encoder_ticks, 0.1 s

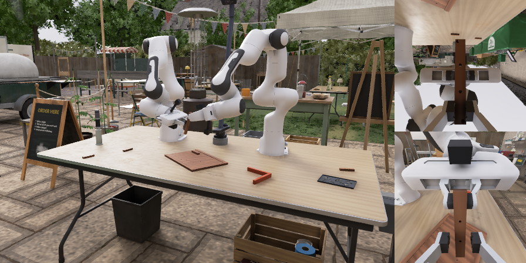R joints -17 9 42 143 101 59 -151, 452 -20 218, 0 96 -26, 100 0 0, 30. L joints -7 2 31 144 102 63 -146, 452 24 254, 0 -97 -26, 100 0 1, 14. Camera 1811 738 511, -87 -44 -21, -45 89 0
1853,2156,2531,3671,3200,2721,330,30,1969,2067,2406,3690,3205,2767,390,14

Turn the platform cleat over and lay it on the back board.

1863,2170,2534,3661,3208,2707,325,30,1969,2067,2406,3690,3205,2768,390,0
